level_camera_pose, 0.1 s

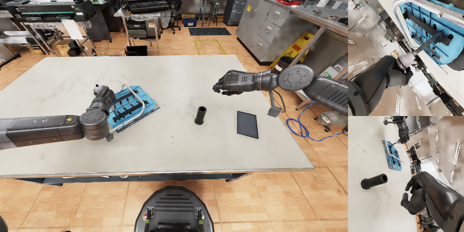R 196 335 381, -19 83 52, -95 -29 10, 0, tips 18 36 106, 18 58 108, 6 43 74, -10 40 66, -21 39 59. L -338 351 380, -82 12 56, -57 -14 -81, 0, tips 36 -63 103, 20 -36 70, 5 -34 70, -9 -31 65, -22 -29 64. Base. Camera 1269, 0 80 60, 100 0 0
R549584345481583552405471510000t500500500i500500500m500500500r500500500l500500500 L415588345418512556443486419000t500500500i500500500m500500500r500500500l500500500 B500500500

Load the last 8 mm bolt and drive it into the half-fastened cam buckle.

Rt500501500 L416589345418512556443486419000t498498499i501490485m500488489r498487488l500488483
